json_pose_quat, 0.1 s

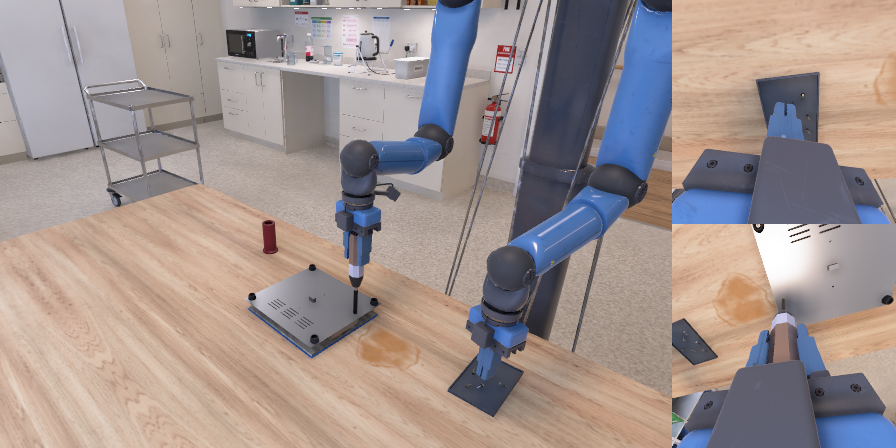R 453 -132 191, 0 0 -100, 0 -100 0, 33. L 406 190 70, 4 -1 -100, -13 -99 1, 2. Base. Camera 1034 516 694, -56 -70 -44, -78 63 0
{"right": {"position": [0.453, -0.132, 0.191], "rotation": [0.000, 1.000, 0.001, 0.001], "gripper": 0.033}, "left": {"position": [0.406, 0.190, 0.070], "rotation": [0.004, 0.998, -0.064, 0.023], "gripper": 0.002}, "base": [0.000, 0.000, 0.000]}

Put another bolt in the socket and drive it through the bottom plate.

{"right": {"position": [0.452, -0.132, 0.187], "rotation": [0.002, 1.000, 0.000, 0.000], "gripper": 0.023}, "left": {"position": [0.407, 0.190, 0.070], "gripper": 0.000}}
